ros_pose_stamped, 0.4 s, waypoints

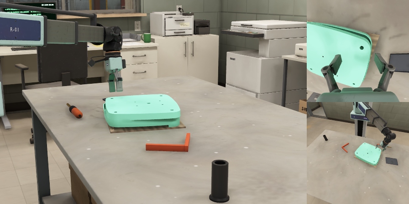R 644 430 95, -2 -21 -98, 4 98 -21, 88. Base. Camera 43 -1250 473, 40 88 -23, 91 -42 -1
pose: {position: {x: 0.6441, y: 0.4303, z: 0.0948}, orientation: {x: -0.019, y: -0.994, z: 0.106, w: 0.009}}
gripper: {position: 0.0879}
base: {forward: 0.0000, left: 0.0000, turn_left: 0.000}

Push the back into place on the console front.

pose: {position: {x: 0.6524, y: 0.4265, z: 0.0975}, orientation: {x: -0.060, y: -0.992, z: 0.114, w: 0.006}}
gripper: {position: 0.0929}
